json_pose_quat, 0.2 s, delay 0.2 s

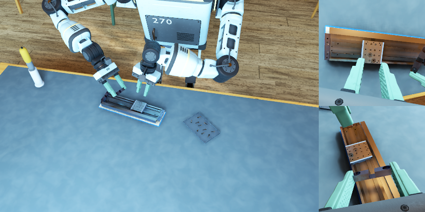R 423 -198 102, 41 63 -66, 91 -38 19, 61. L 436 -82 131, 16 -20 -97, -30 -94 15, 27. Base. Camera 1236 161 1013, -63 -13 -76, -19 98 -1
{"right": {"position": [0.423, -0.198, 0.102], "rotation": [0.149, -0.735, -0.537, -0.385], "gripper": 0.061}, "left": {"position": [0.436, -0.082, 0.131], "rotation": [0.090, 0.981, -0.144, 0.095], "gripper": 0.027}, "base": [0.000, 0.000, 0.000]}

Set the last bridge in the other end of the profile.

{"right": {"position": [0.440, -0.115, 0.127], "rotation": [0.133, -0.619, -0.574, -0.519], "gripper": 0.051}, "left": {"position": [0.433, -0.054, 0.169], "rotation": [0.212, 0.934, -0.210, 0.195]}}
